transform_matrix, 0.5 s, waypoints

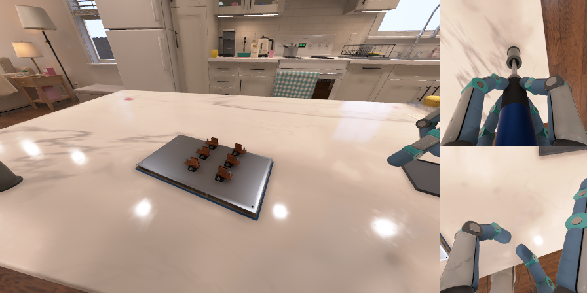R 350 -301 129, 0 0 -100, -98 -20 0, 14, tips 0 -14 112, 95 0 110, 0 14 111, -96 0 109. L 358 514 234, -2 -1 -100, -91 -41 2, 23, tips 0 20 121, 17 0 122, 0 -17 122, -19 0 122. Base. Camera 165 7 261, 83 7 -56, 8 -100 0
right matrix: 0.203 -0.979 0.003 0.350 -0.979 -0.203 -0.001 -0.301 0.002 -0.003 -1.000 0.129; gripper: 0.014; thumb: 0.000 -0.014 0.112; index: 0.095 0.000 0.110; middle: 0.000 0.014 0.111; ring: -0.096 0.000 0.109
left matrix: 0.407 -0.913 -0.015 0.358 -0.913 -0.407 -0.009 0.514 0.002 0.018 -1.000 0.234; gripper: 0.023; thumb: 0.000 0.020 0.121; index: 0.017 0.000 0.122; middle: 0.000 -0.017 0.122; ring: -0.019 0.000 0.122
base: 0.000 0.000 0.000

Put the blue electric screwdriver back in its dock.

right matrix: 0.203 -0.979 0.003 0.350 -0.979 -0.203 -0.001 -0.301 0.001 -0.003 -1.000 0.129; gripper: 0.013; index: 0.097 0.000 0.108; middle: 0.000 0.013 0.111
left matrix: 0.407 -0.913 -0.015 0.357 -0.913 -0.407 -0.009 0.513 0.002 0.017 -1.000 0.160; gripper: 0.009; thumb: 0.000 -0.006 0.104; index: -0.023 -0.004 0.087; middle: 0.001 0.023 0.086; ring: 0.020 -0.004 0.089
